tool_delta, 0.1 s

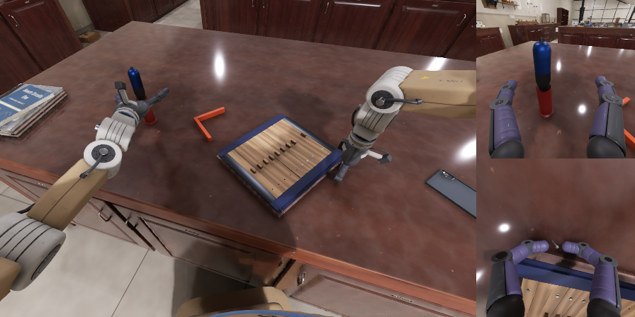R 320 549 391, 0 100 1, -56 1 -83, 19, tips 0 -18 130, 0 18 130. L -308 390 595, -8 16 98, 100 -4 9, 126, tips 0 75 146, 0 -74 147. Base. Head -8 50. Camera 547, 0 77 64, 100 0 0

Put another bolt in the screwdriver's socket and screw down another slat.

R500500501500500500489t500505498i500493497 L500500500t500500500i500501500 B500500500
